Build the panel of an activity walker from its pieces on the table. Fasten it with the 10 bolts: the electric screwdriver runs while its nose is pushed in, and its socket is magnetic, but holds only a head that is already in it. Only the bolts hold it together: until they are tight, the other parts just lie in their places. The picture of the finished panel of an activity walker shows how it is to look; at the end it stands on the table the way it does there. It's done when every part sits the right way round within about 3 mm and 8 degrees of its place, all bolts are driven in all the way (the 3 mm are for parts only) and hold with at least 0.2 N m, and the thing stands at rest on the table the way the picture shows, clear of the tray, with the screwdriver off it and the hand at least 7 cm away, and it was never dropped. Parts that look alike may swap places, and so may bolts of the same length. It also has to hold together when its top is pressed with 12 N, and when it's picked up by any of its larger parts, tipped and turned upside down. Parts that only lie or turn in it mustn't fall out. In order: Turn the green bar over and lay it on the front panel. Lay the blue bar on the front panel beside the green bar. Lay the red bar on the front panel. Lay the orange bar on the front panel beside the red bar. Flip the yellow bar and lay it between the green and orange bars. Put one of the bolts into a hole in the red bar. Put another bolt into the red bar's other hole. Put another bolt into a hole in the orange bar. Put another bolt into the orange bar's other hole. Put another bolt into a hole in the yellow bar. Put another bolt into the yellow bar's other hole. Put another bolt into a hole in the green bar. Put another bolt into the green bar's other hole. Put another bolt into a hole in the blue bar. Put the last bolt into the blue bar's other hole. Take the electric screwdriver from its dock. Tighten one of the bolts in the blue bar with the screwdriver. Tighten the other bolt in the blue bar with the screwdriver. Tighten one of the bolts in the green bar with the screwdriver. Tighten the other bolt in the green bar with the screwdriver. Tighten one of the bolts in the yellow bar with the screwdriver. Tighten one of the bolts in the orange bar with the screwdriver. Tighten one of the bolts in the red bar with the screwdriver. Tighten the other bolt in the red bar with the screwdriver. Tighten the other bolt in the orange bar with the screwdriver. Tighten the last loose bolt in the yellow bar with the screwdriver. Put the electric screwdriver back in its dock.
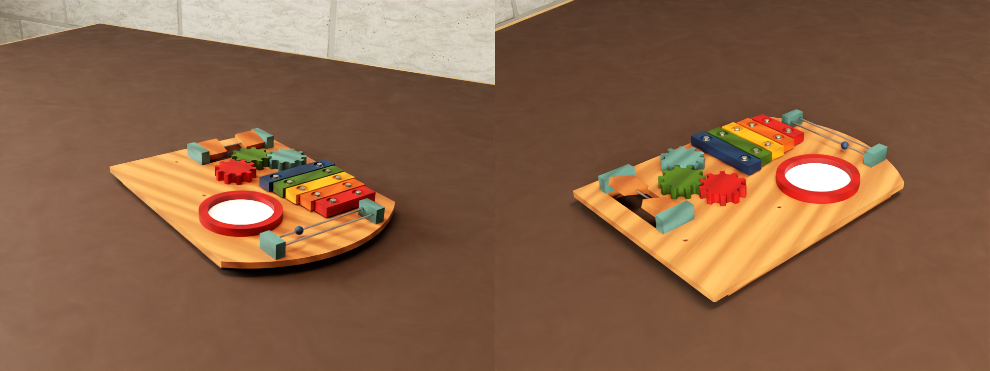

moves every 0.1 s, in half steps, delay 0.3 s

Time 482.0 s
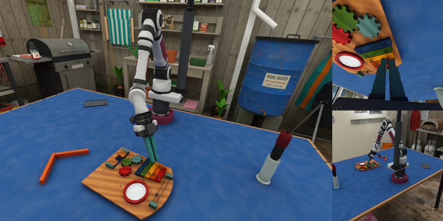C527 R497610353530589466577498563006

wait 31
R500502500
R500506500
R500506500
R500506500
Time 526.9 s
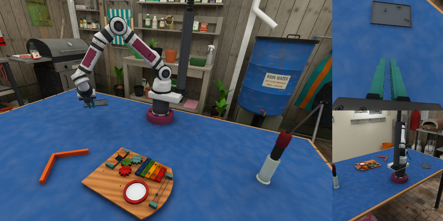C527 R396606450484582556594494534010

R454512593524502513500
R461516586522502511500
R468520573517502510500
R477522552513500508500
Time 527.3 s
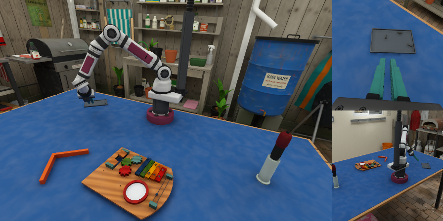C527 R385609471479570568595498531010

R488522532509500505500
R494520517506500503500
R497516506
hold
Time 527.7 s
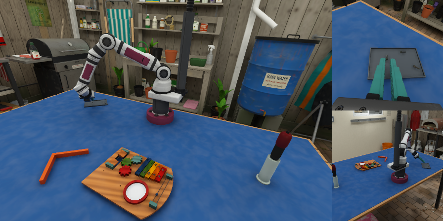C527 R378613486477559577596500529010

R500502500
hold
hold
hold
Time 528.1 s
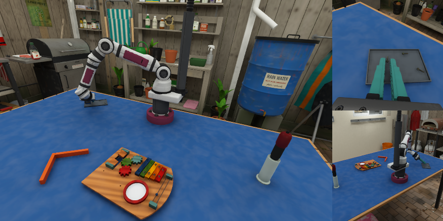C527 R377616489476557579596500529010

hold
hold
hold
hold
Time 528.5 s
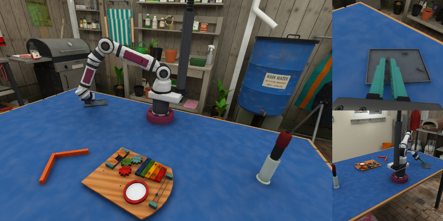C527 R377616489476557579596501529010

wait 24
R500502502
R499504504
R497508506
R497512508500498500500
R497512510
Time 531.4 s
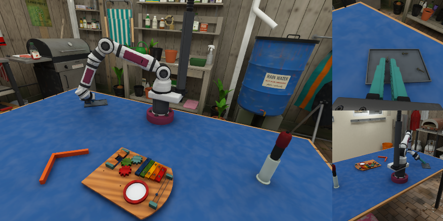C527 R377616489476557579596501529010

R497510510
R497508508
R499504506
hold
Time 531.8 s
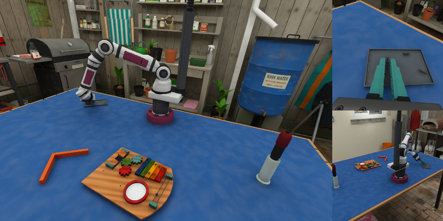C527 R377618491475557579596500530010

hold
R500502500
hold
hold
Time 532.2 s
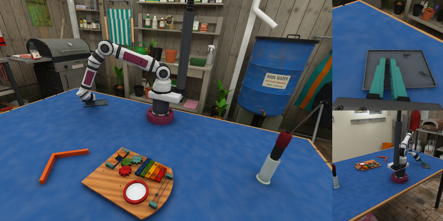C527 R376619492475557579596501530010

R500502500498500500490
hold
R500502500500500500500
R500502500
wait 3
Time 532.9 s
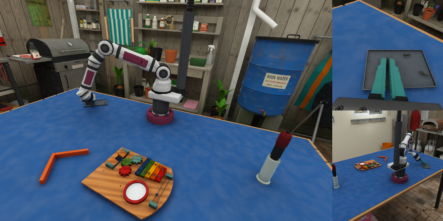C527 R376619492475557578596501529006

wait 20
R500498500
R500492500
R503482494498500498500
R506472483496500499500
R509468464494498497500
R515468446489498493500
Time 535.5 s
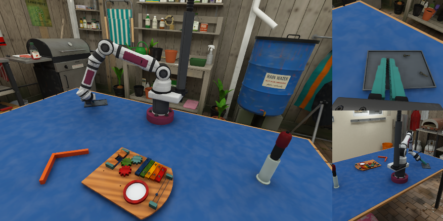C527 R376618492475557578596501530006

R523472428485498490500
R529482413482496488500
R535488404480496489500
R539488404478496489500
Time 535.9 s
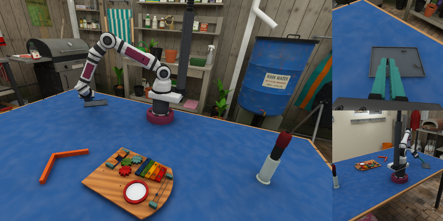C527 R379611482476563574595500531006

R541490404478496487500
R545492403478498487500
R547492403478498487500
R550492406478496487500
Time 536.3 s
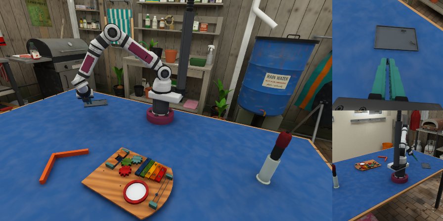C527 R387608462478574563593498535006

R552492408478496487500
R556492410478496487500
R561492411478496487500
R563494413478496487500
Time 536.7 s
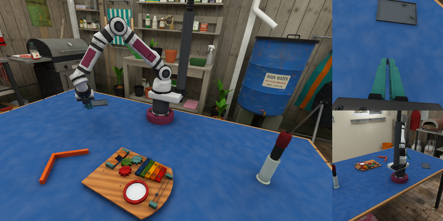C527 R397606441483585551592495539006

R563494413478496487500
R565496414478496487500
R567496416478496487500
R570496418476496487500
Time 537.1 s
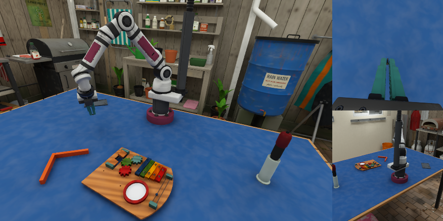C527 R410604422488592537590494543006

R572496420476496487500
R576496423478496487500
R579496425478496485500
R579496425476496485500
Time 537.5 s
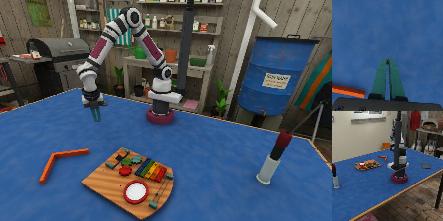C527 R425603404495597522588494547006

R581498428476496485500
R583500430476494487500
R586500432476494487500
R588498434476496485500
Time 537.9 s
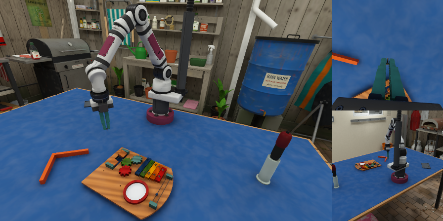C527 R441602388503600506586495551006

R591500439478496485500
R593502441476494485500
R595502445476494485500
R594502447476496485500
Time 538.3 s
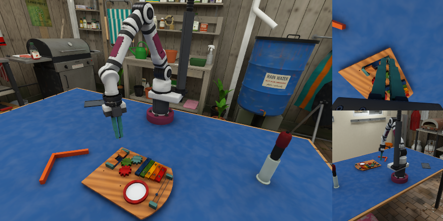C527 R460602374511599490584496554006

R588504450476496485500
R579508457478494487500
R562516467483496490500
R543522478487498492500
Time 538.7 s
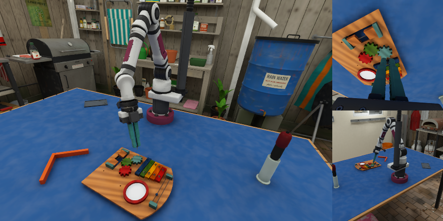C527 R480603362520595475581498558006

R527526488
R511526494
R504520497
R500512500
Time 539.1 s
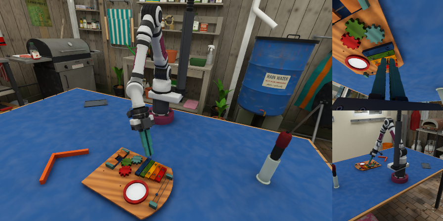C527 R492607356527590465580499560006

R500506500
R500502500
hold
hold
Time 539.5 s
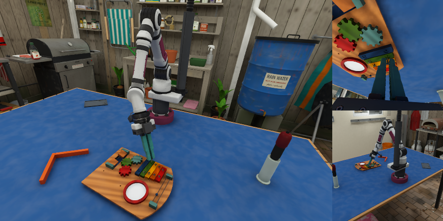C527 R493611356527590465580499560006

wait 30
R500502500
R498504500
R498506500
R500508500
R500508500
R500506500
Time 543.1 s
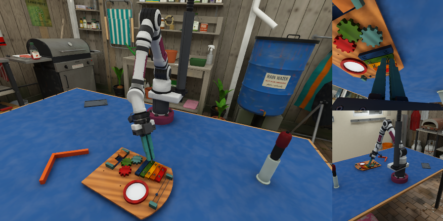C527 R493611356527590465580499560006

R500504500
hold
hold
hold
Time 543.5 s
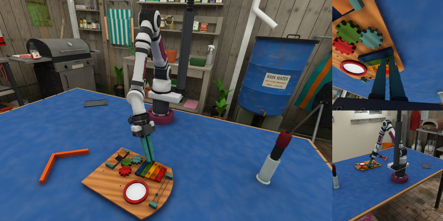C527 R493613356527590465580499560006

hold
hold
R500502502
R500504502
R500504500
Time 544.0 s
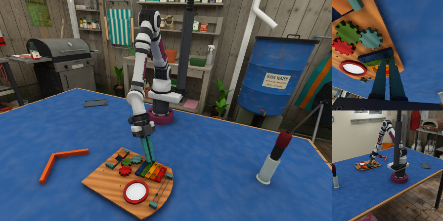C527 R493613356527590465580499560006

hold
hold
hold
hold
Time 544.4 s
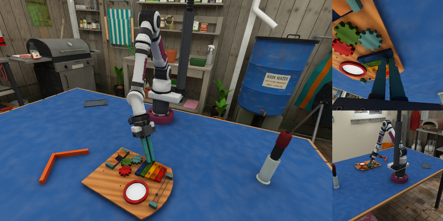C527 R493614356527590465580499560006

R500500500498500500509
hold
R500500500500500500515
R500500500500500500504
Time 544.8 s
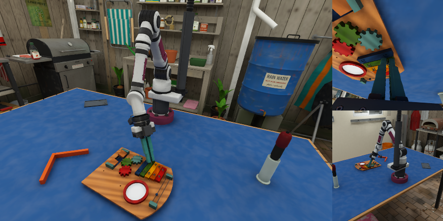C527 R493614356527590465580499560006

hold
hold
hold
hold
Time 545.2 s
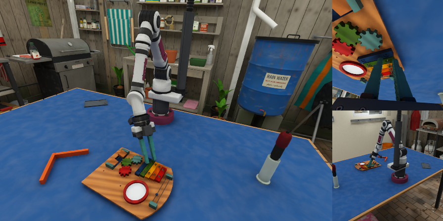C527 R493614356527589464580500560021

hold
hold
hold
hold
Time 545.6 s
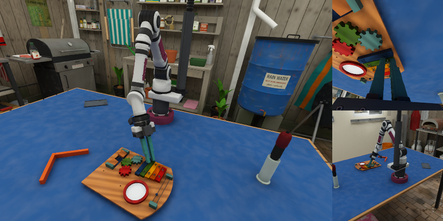C527 R493614356527589464580500560010

hold
hold
hold
hold
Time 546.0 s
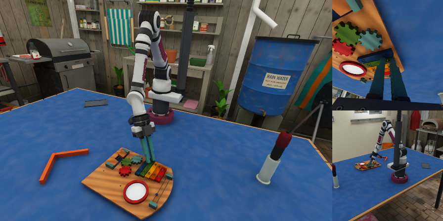C527 R493614356527589464580500560010

hold
hold
hold
hold
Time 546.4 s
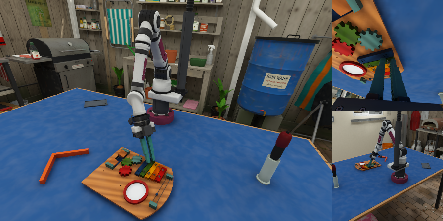C527 R493614356527589464580500560010

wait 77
R500494500
R496488503
R489478508502502498500
R480470515504508497500
R459466524504518497500
R440470534506526497500
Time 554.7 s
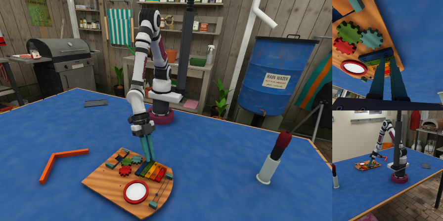C527 R492612356527589464580500560010

R423478545510534497500
R414486552512540496500
R411492557512542496500
R412496563512544496500
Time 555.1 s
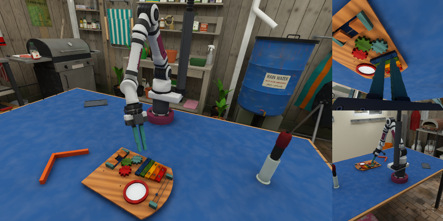C527 R482605362524590463588496547010

R414498564512544496500
R416498568512542496500
R419500572512540496500
R419502576512540496500
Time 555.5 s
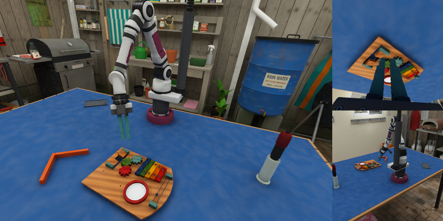C527 R463602375516592463598490517010

R424502577512540496500
R426504581512542496500
R428504582514542496500
R429504586514540496500
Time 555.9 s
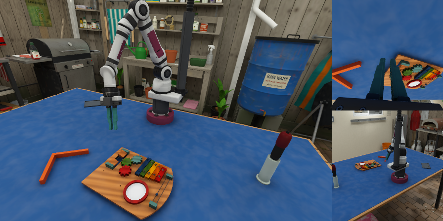C527 R445602391509593466598485486010

R431506588512540496500
R436508592512540496500
R438506593512540498500
R442506593514540496500
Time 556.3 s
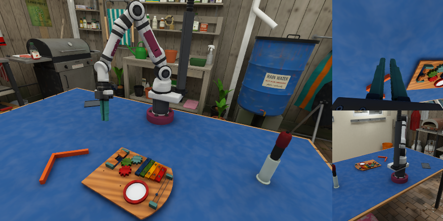C527 R430602409504596471588483457010

R448508596514538496500
R451510598512538496500
R453510599512540496500
R455512601514540496500
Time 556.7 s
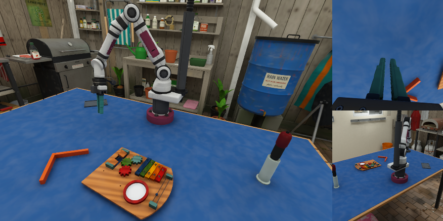C527 R417603428500597477571484432010

R459512602514540496500
R462512604512540496500
R466514606512540496500
R470516605514542496500
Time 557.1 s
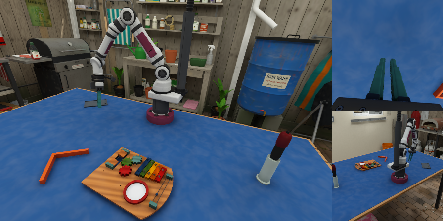C527 R407606450498599485548487413010

R474516604514542496500
R478518604512540496500
R482522593510534497500
R486524577510528497500
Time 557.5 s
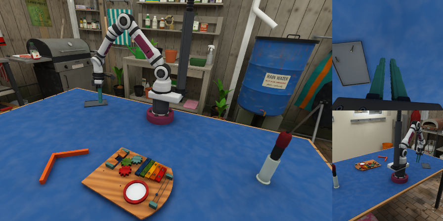C527 R400608472498600492519493402010

R491526552508520497500
R494526529506512499500
R498520512
R501514504
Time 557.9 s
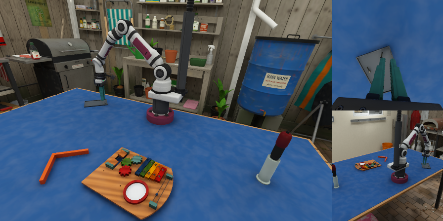C527 R397613491500600498495498400010

hold
hold
hold
hold
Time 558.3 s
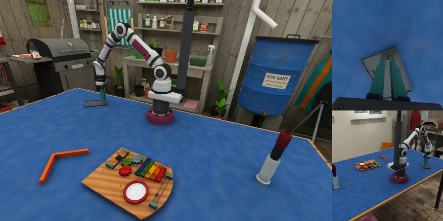C527 R397617493500600500492500400010

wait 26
R500504500500502500500
R500508500
R500512500
R500514500
R498512500
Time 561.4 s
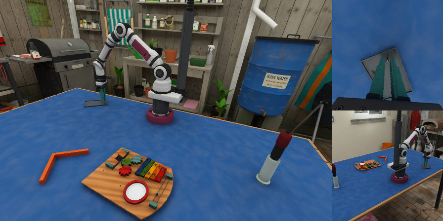C527 R397617493500600500491500400010

R498510500
R500508500
hold
R500502500
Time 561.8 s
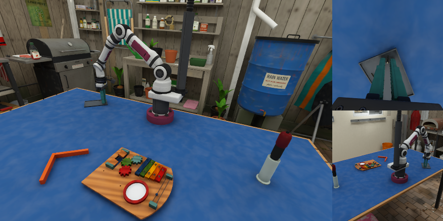C527 R396620493500600500491500400010

hold
hold
hold
R500500500500502500490
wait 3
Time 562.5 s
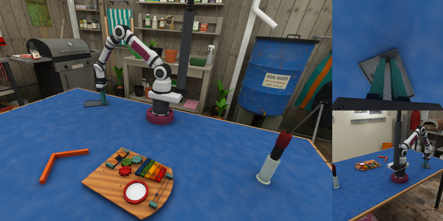C527 R396621493500600500491500400010

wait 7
R500496500500498500500
R500492500500494500500
R500488500500484500500
R498486500500470500500
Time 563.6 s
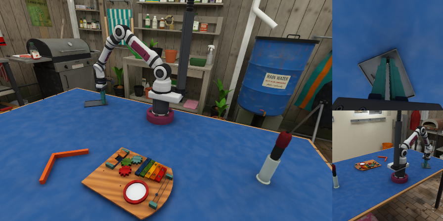C527 R396621493500600500490500400006

R496488501500454500500
R494494501500442500500
R494498501500436500500
R494500501500432500500
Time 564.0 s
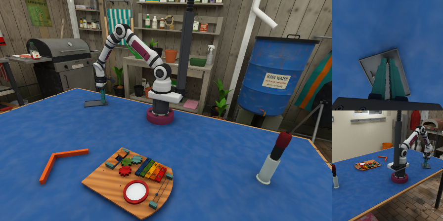C527 R396619493500600500503500400006

R494500501500432500500
R494502501500436500500
R496506501500448500500
R498510500500460500500
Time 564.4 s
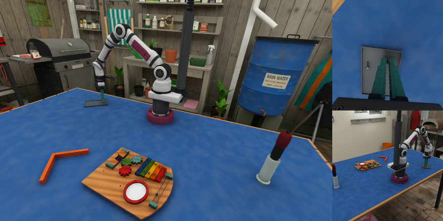C527 R395618493500600500548500412006

R498512500500476500500
R498512500500488500500
R498508500
R500504500
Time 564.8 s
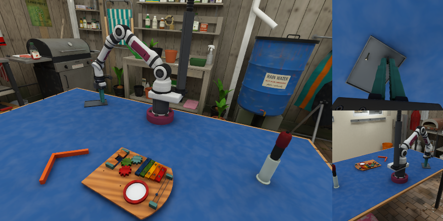C527 R394619493500600500579500439006

R500502500
hold
hold
hold
